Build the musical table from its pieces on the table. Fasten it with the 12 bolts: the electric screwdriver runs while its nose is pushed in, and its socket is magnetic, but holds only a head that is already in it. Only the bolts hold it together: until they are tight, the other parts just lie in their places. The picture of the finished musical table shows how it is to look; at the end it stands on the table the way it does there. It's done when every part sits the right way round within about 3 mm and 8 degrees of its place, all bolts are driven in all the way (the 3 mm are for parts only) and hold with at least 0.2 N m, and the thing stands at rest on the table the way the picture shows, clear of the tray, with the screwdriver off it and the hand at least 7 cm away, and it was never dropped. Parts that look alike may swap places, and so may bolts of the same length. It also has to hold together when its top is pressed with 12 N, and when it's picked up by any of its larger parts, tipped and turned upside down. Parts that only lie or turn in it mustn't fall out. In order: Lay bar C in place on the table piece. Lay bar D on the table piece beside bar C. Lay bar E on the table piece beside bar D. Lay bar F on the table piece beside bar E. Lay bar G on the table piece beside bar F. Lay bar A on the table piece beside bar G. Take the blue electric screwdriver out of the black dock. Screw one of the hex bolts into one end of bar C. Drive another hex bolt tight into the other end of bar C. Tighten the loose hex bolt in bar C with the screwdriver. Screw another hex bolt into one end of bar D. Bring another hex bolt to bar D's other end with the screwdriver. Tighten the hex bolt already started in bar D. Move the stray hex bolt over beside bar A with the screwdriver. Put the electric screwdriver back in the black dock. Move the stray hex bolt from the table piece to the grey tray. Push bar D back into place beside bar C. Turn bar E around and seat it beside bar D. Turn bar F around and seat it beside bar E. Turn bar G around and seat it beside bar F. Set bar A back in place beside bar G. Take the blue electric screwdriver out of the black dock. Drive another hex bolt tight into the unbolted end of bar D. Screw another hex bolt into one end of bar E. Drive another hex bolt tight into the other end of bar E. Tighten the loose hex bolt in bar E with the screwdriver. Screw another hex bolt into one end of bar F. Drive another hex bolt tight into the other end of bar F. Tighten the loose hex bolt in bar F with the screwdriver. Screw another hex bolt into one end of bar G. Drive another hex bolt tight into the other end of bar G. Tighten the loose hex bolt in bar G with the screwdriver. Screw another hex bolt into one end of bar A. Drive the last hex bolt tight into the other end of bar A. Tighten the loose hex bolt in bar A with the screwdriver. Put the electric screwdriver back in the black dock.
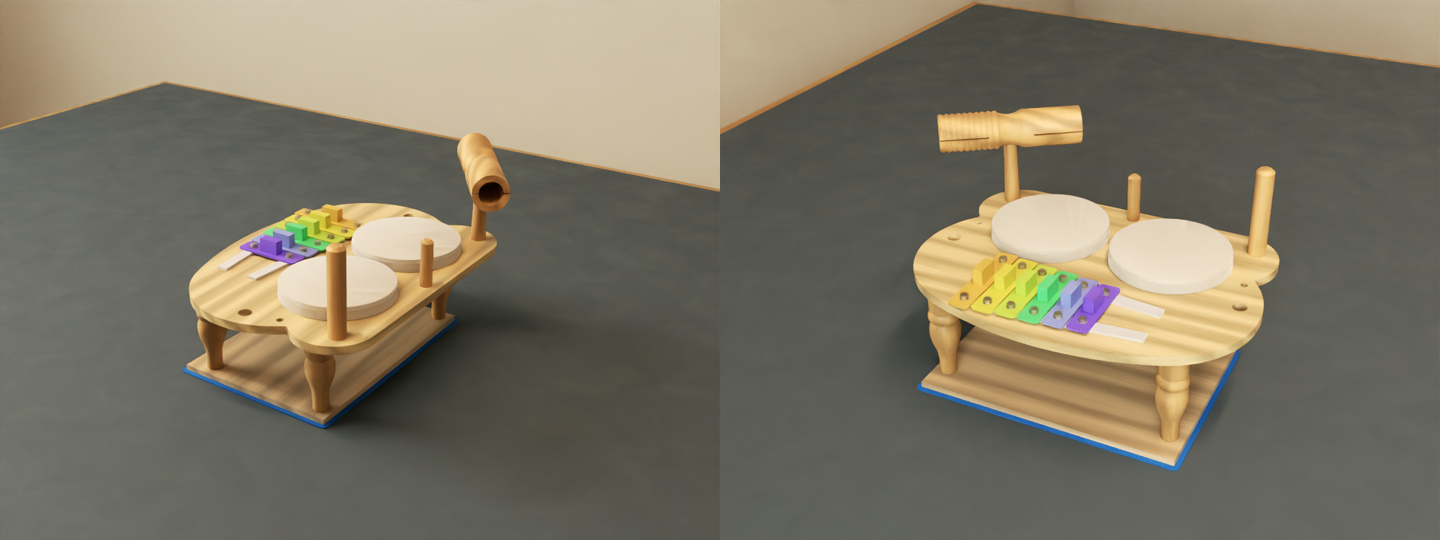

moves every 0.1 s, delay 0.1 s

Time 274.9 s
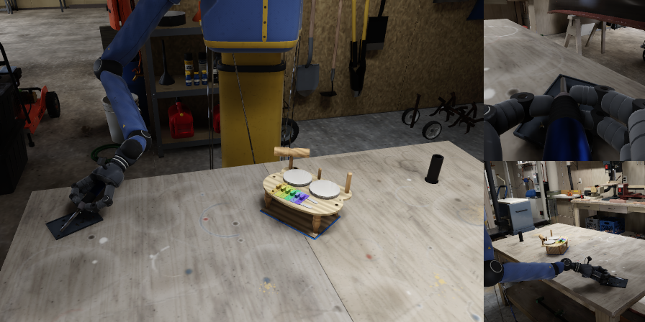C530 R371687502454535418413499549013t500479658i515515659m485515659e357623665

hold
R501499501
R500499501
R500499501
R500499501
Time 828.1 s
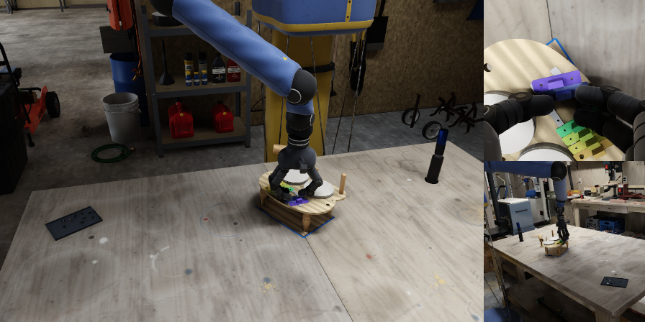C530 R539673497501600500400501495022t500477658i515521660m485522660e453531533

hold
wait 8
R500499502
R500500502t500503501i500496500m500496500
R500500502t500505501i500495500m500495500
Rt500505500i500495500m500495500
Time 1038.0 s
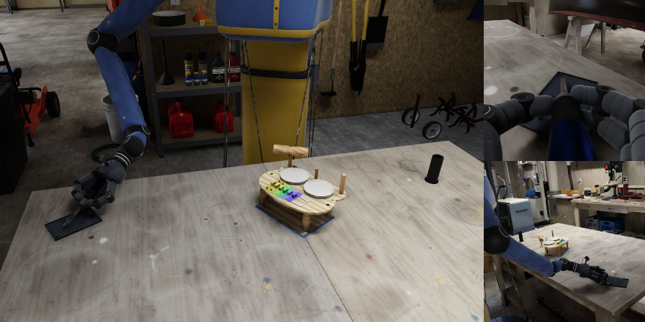C530 R372686505455535418412499548014t500480657i515516660m485516660e361592652

R499499496
R499499496
R499499496
R500499496e500499494
R500499496
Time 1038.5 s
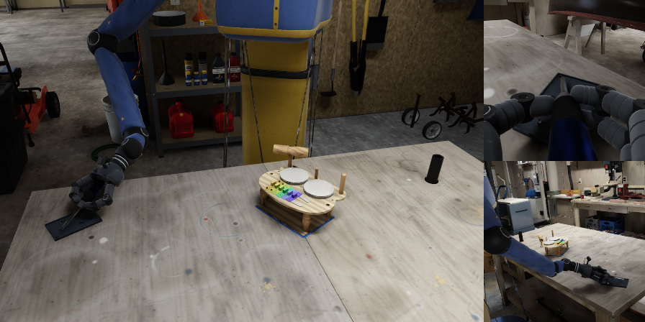C530 R371687503454535418412499548014t500480657i515516660m485516660e362592650

R500499496
R500500497
hold
R500499500
hold
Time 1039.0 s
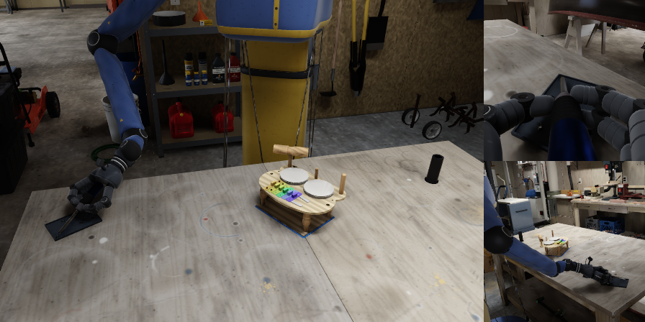C530 R370688501455535418412499548014t500480657i515516660m485516660e362592649

R501500501
R501500501
hold
R501499500
hold
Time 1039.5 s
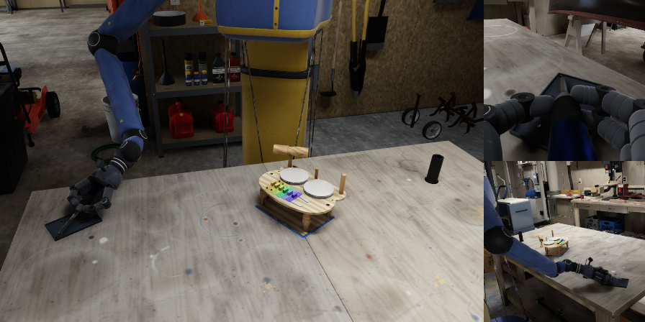C530 R370689501455535418412499548014t500480657i515516660m485516660e362593648

R501500501
R501500502
R501500501t500516490
R501498500
hold
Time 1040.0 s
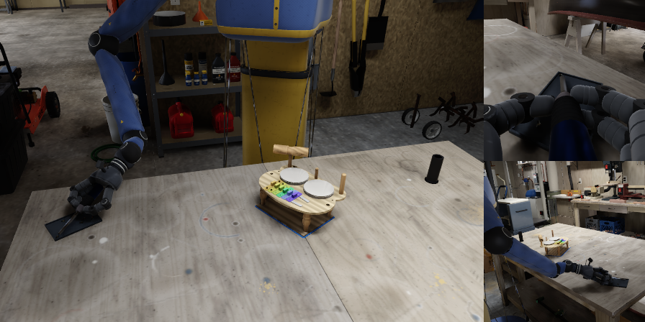C530 R370689501454534418412499548014t500480657i515516659m485516660e363593648

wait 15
Rt500516491
hold
R501498500501500500500
R500499498
R498499497
R498499497
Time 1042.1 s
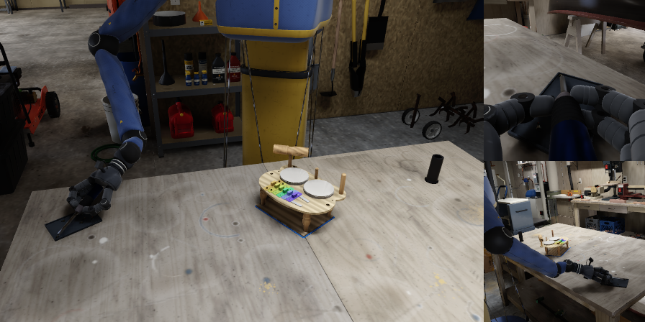C530 R370689500454535418412499548014t500480657i515516659m485516660e363593648

R498499497
R499500497
R501499498
R502499498
R503499498
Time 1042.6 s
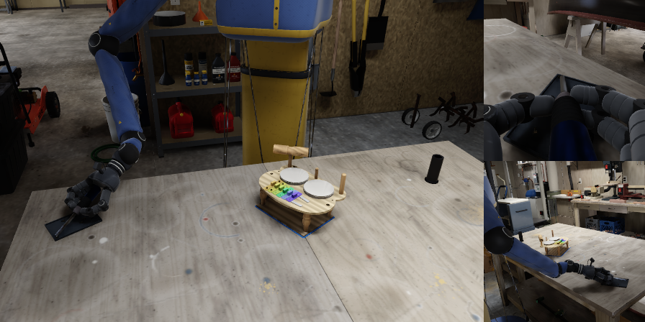C530 R368690499454534418412499548014t500480657i515516659m485516660e363593647

R503499497
R503499497m500486492
R504499497
R504498497
R504498497
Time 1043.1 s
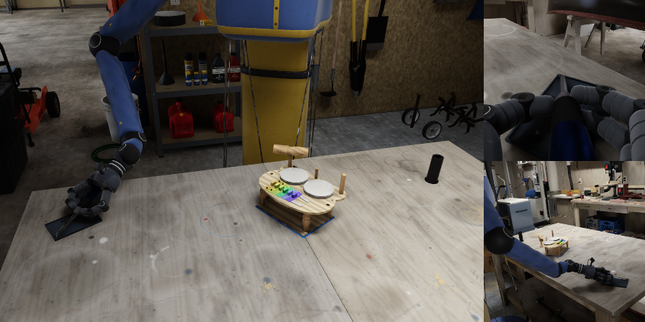C530 R369690498454535418413499549014t500480657i515516659m485516660e364594647

R503498496
R503498496
hold
R502499497
R500499497
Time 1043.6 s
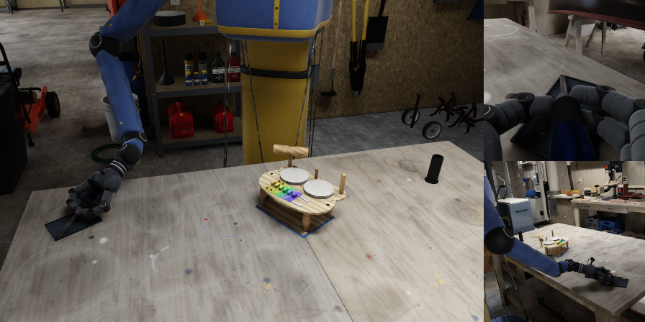C530 R370690497454535418413499548014t500480657i515516659m485516660e364594646

R499499497
R499499497
R500499497
R500499496
hold
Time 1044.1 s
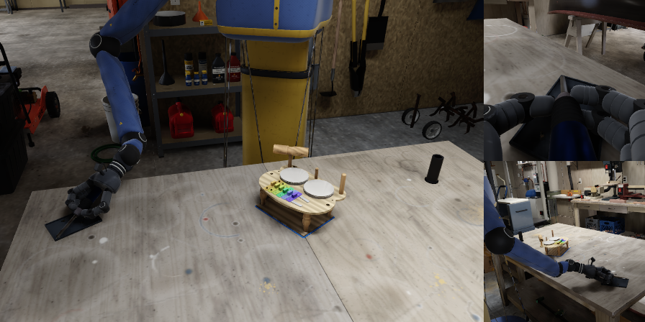C530 R370690497454535418413499548014t500480657i515516659m485516660e365595646

R500499497
hold
hold
Ri500485493
hold
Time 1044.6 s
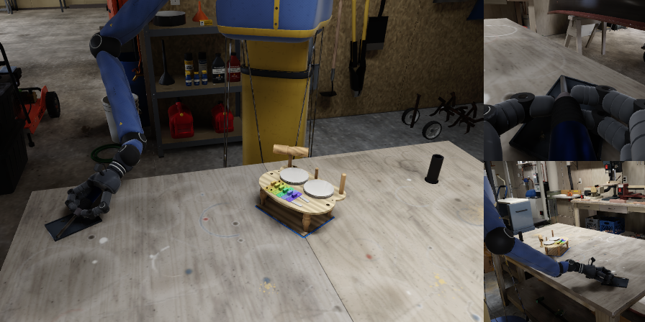C530 R370690496454534418413499548014t500480657i515516659m485516660e365595646

hold
hold
hold
R500498499
R501498500
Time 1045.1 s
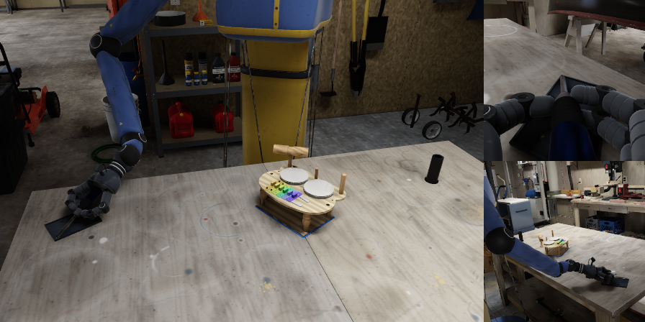C530 R370690496454535418413499548014t500480657i515516660m485516660e365595646

R501497501
R502496504i500485492
R503493511e494494506
R503490517
R502491515
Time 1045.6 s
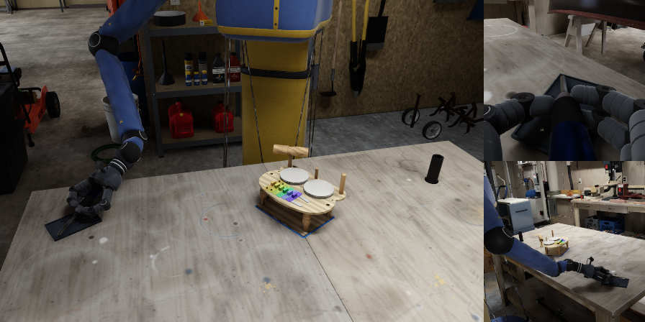C530 R370688500454535418412499548014t500480657i515516660m485516660e363593648

R501494510
R501496504
hold
hold
hold
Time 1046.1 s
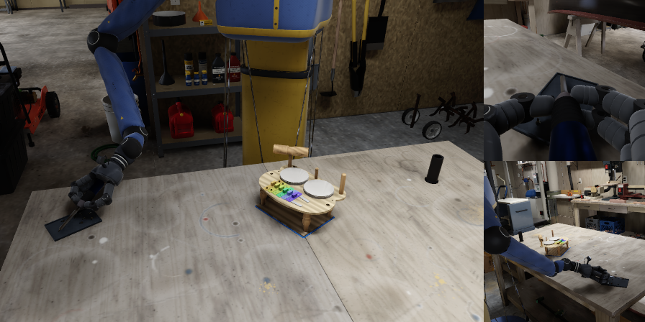C530 R370687503455535418412499548014t500480657i515516660m485516660e361592651

R501497501
hold
hold
hold
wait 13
R502491501
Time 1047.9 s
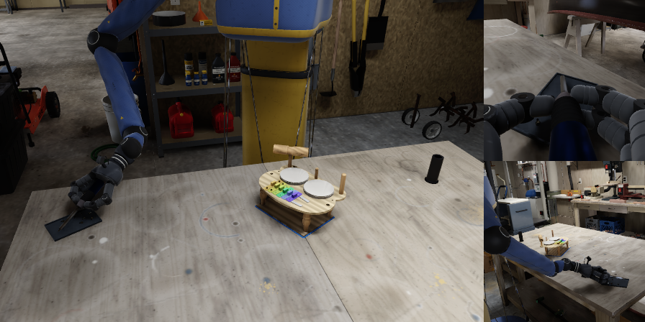C530 R370687503455535418412499548014t500480657i515516660m485516660e361592651

R504481502e492490502
R509473504502496499500
R519469505504491498500
R530470507507486498500t500516492e475466512
R541473509510482498500
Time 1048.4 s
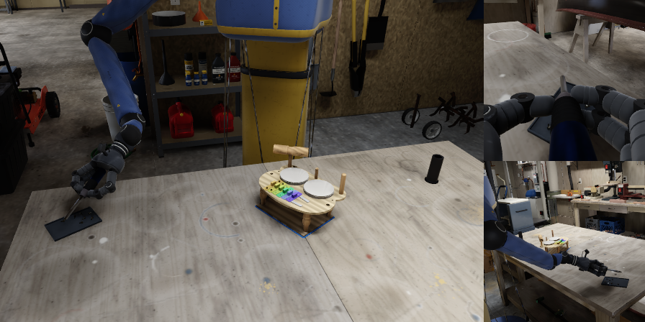C530 R378674505465541416407498538014t500480657i515516660m485516660e353581655

R544476509512479498500
R543480508513477498500e476458506
R540480505514475499500
R538480501515475500500
R537480499515475501500
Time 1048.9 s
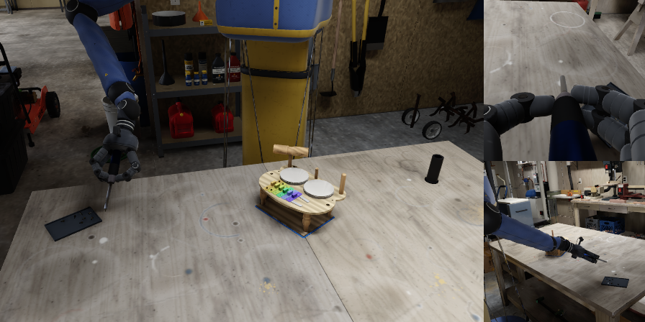C530 R399665508496558419400495502014t500480657i515516660m485516660e343565658

R535481497515475502500e491474477
R534483495515475503500
R535483494514475505500
R536483494514476506500
R540483491514476507500e508489445
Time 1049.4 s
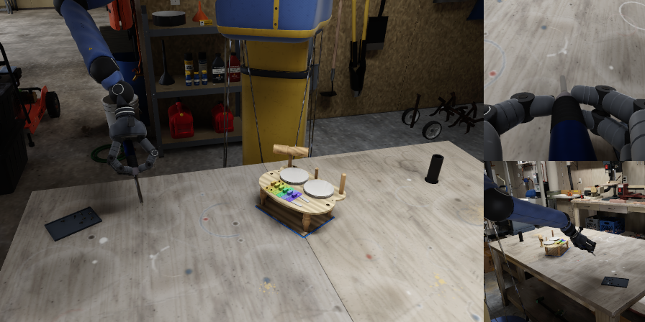C530 R421656506525578443412493453014t500480658i515516660m485516660e340553641

R542484490513476508500
R544485490512476509500
R549484491511476511500e524491429
R550484491510476512500
R550486492509476512500
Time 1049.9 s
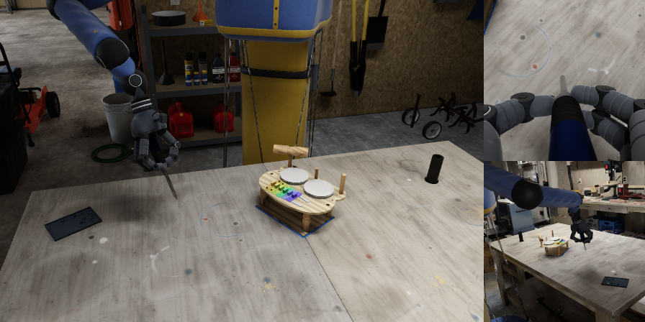C530 R443650502529590468439492421014t500480658i515516660m485516660e348550614

R550488494508476512500e539488428
R551489497507477513500
R554489499505478513500
R557489500504479513500e552487438
R554490501503479512500e554481441
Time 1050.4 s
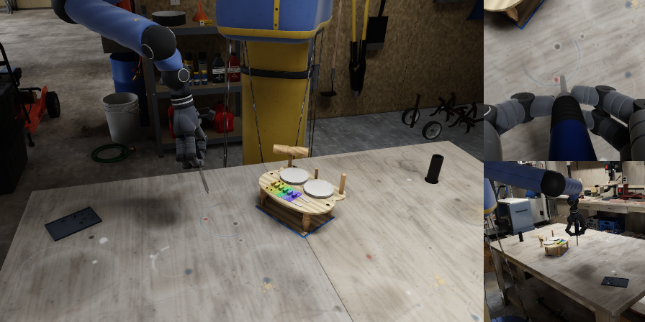C530 R469646500517598489479493402014t500480658i515516660m485516660e369544577

R554490501502480512500e556465441
R553492502501481511500e560455442
R554490503500482510500e563451448
R553490506499483509500e565448455
R551488507499483506500e559456465
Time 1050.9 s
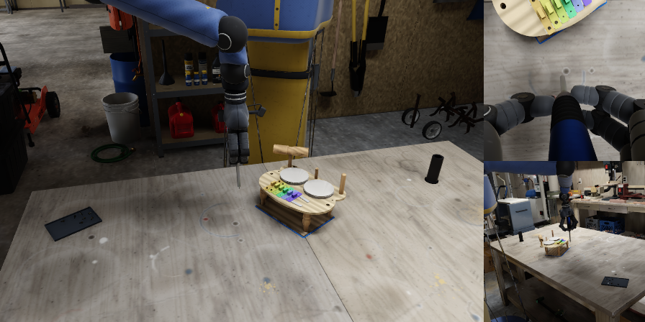C530 R498642501500600494517494402014t500480658i515516660m485516660e400525546

R548490509500484502500
R544493507501486500500e535496486
R539500505501489500500
R530507505500493500500
R516512504500496500500
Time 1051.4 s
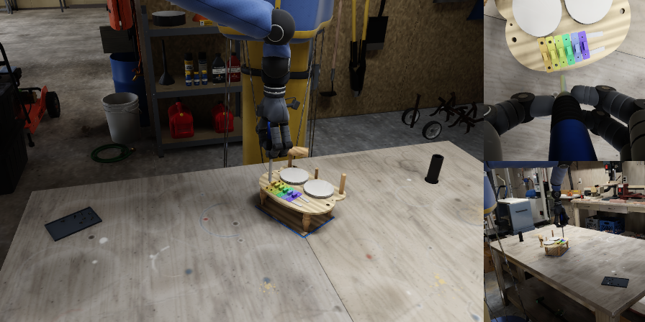C530 R522640504498600493542495409014t500480658i515516660m485516660e425514534

R506510503
hold
R501499501
hold
hold
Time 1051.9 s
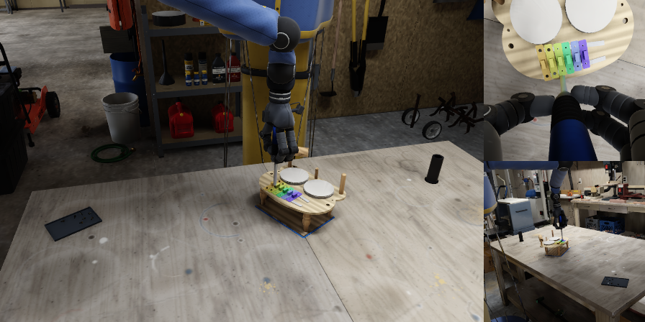C530 R524644505498600493544495410014t500480658i515516660m485516660e429517533

hold
hold
hold
hold
hold
R501498501
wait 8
R501500501
R502502502
R503503502
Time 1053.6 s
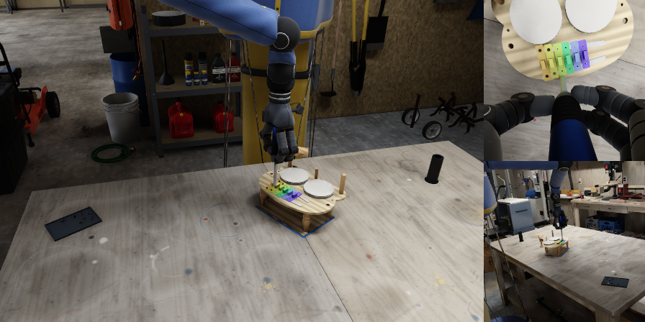C530 R524644505498600493544495410014t500480658i515516660m485516660e429517533

R504503502
R503503502
R502503502e500501500
R502503502
R502502502
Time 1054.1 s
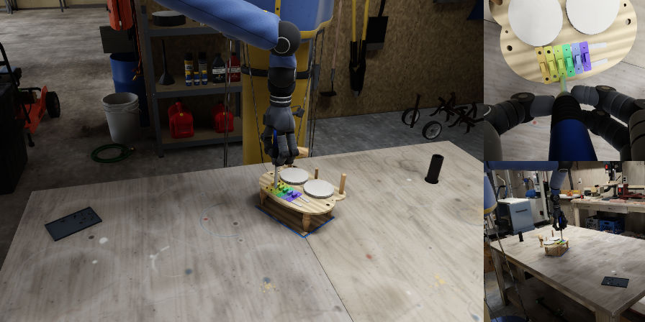C530 R525647505498600493544495410014t500480658i515516660m485516660e430519533

R502503501
R502503501
R502502501
hold
R501500502
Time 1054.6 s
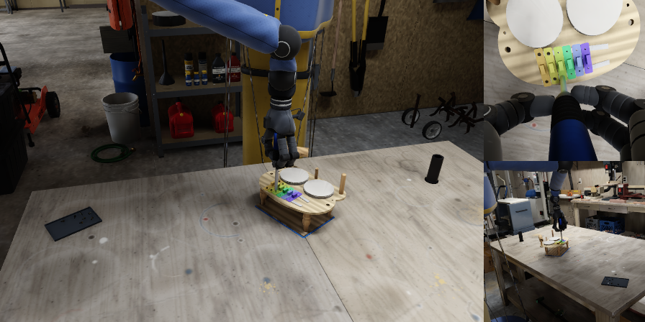C530 R525649506498600493544495410014t500480658i515516660m485516660e431520533

hold
R501498501
hold
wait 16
R501499500
R502499499
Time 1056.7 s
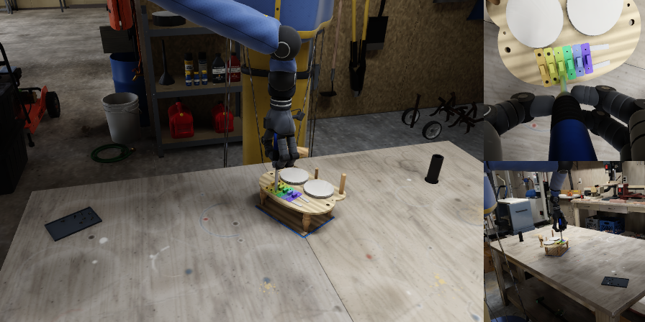C530 R525649506498600493544495410014t500480658i515516660m485516660e431521533

R502500500
hold
hold
R501498502
R500499502
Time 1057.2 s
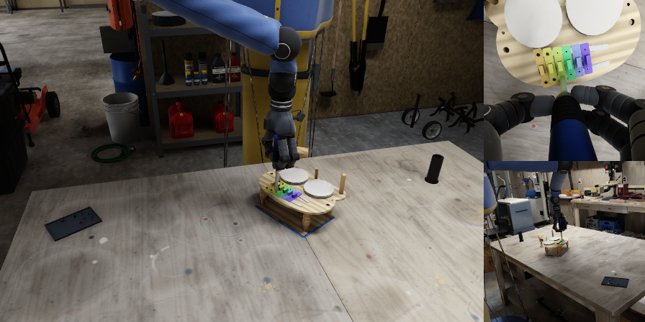C530 R525650506498600493544495410014t500480658i515516660m485516660e431521533

R500499501
R500499500
hold
R501500500
R502500500
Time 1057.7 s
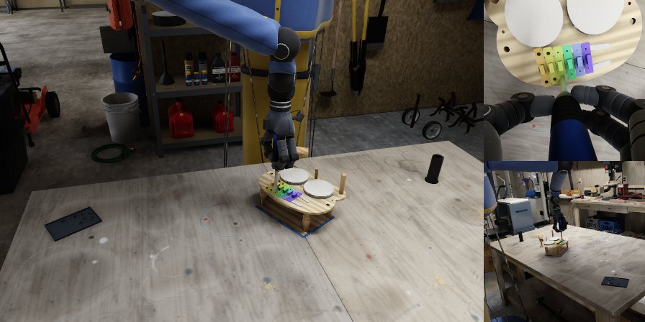C530 R525650506498600493544495410014t500480658i515516660m485516660e430521533

hold
R502500501
hold
hold
hold
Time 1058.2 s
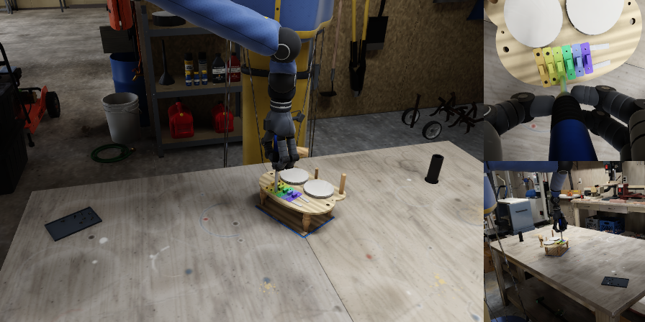C530 R525651505498600493544495410014t500480657i515516659m485516660e431521533

hold
Re482560517
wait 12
R502502501
R502504500
R502504500i500485492
R501504500
R501504501
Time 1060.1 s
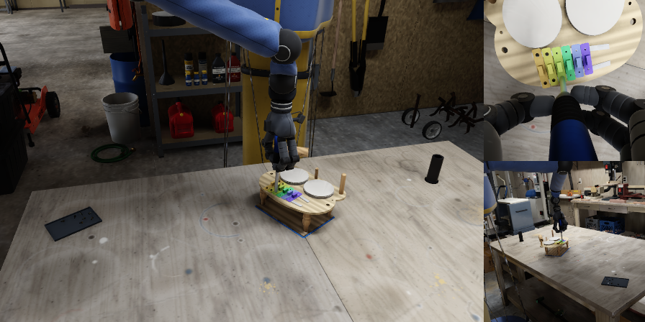C530 R525651505498600493544495410014t500480657i515516659m485516660e431522533

hold
R501502502
R500501502
hold
R499502501
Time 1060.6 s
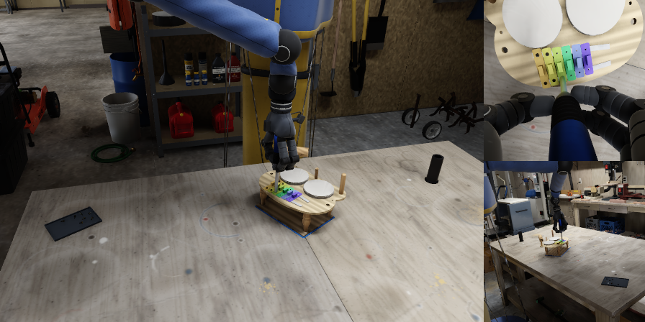C530 R525652505498600493544495410014t500480657i515516659m485516660e431522533

hold
R500502500
hold
R501501500
hold
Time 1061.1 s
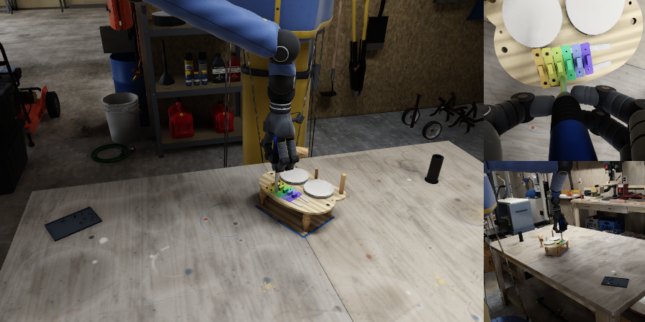C530 R525652505499600493544495410014t500480657i515516659m485516660e430523533

hold
R501501501
hold
hold
hold
